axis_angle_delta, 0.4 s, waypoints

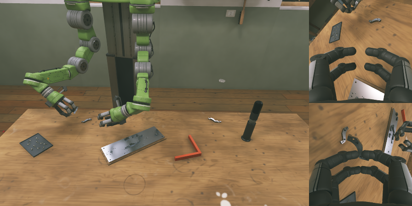R 463 -87 90, -4 70 -71, 28 69 66, 4, tips 18 -10 131, 18 10 131, -18 6 129, -18 -6 129. L 498 118 104, 2 -81 -59, -80 34 -49, 16, tips 18 16 131, 18 -16 131, -18 -16 131, -18 16 131. Base. Camera 1163 556 717, -81 -21 -55, -26 96 1

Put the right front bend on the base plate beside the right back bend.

right position: 0.3 2.2 0.9; rotation: 0.36 0.73 -0.58 25.2; gripper: 0.0; thumb: 0.0 0.5 -0.3; index: 0.0 -0.7 -0.3; middle: 0.0 -0.3 -0.2; ring: 0.0 0.3 -0.2
left position: -1.1 -3.0 1.1; rotation: -0.49 0.76 0.42 24.8; gripper: 1.8; thumb: 0.0 0.1 0.0; index: 0.0 0.0 0.0; middle: 0.0 -0.1 0.0; ring: 0.0 0.1 0.0
base: 0.0 0.0 0.0
